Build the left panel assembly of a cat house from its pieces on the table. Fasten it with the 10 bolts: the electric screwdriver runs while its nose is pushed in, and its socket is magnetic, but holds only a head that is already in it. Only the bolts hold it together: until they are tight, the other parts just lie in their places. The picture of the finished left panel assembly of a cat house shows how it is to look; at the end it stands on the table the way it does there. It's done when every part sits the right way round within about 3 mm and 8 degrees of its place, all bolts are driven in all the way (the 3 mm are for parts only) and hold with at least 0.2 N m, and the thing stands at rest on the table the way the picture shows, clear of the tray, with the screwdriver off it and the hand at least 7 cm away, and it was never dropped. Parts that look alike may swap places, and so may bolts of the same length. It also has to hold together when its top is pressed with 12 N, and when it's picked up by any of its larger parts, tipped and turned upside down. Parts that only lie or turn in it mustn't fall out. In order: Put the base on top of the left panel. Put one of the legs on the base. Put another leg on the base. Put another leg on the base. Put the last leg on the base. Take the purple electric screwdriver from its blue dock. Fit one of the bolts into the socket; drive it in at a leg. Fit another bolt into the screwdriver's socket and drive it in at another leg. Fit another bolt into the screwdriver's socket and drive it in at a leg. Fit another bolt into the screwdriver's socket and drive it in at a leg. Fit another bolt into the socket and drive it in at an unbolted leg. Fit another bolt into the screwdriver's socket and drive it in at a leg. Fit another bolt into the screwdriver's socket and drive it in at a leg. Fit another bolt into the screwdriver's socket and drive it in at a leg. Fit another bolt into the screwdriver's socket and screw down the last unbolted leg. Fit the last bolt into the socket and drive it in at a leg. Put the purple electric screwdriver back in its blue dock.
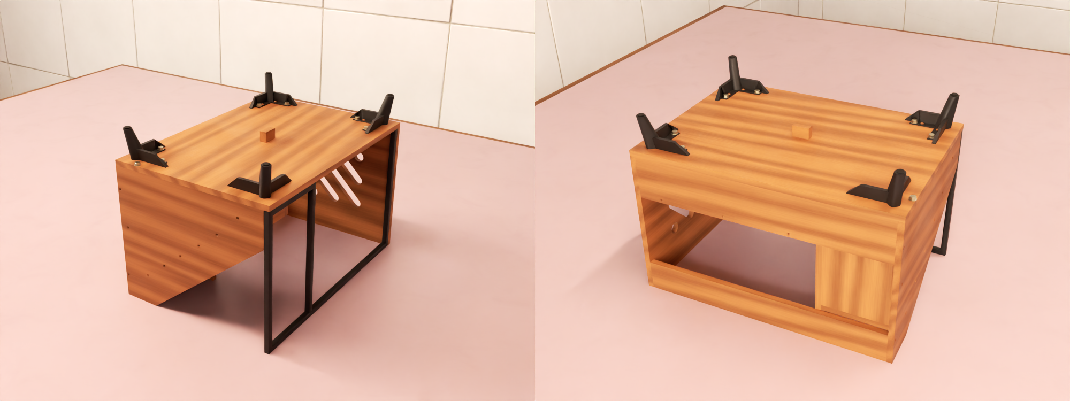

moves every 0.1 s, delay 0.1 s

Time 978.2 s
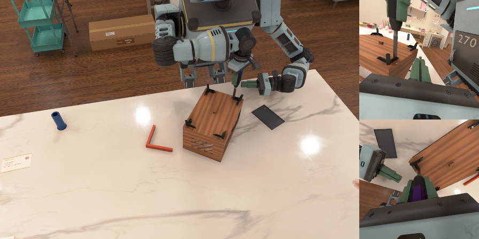C550 R561699477501600500430501428029e485654472 L572722494400507507507500600002e667730555

R504480506
R506491513
R510491520
R516492528
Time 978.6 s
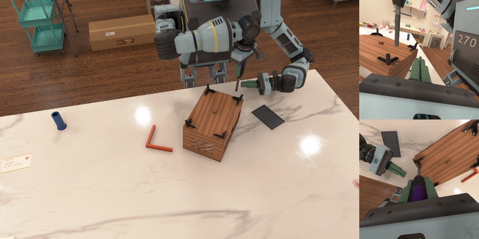C550 R563691479501600500430501428029e487651473 L572722494400507507507500600002e667730556

R520495532
R517498528
R512501520
R507503511
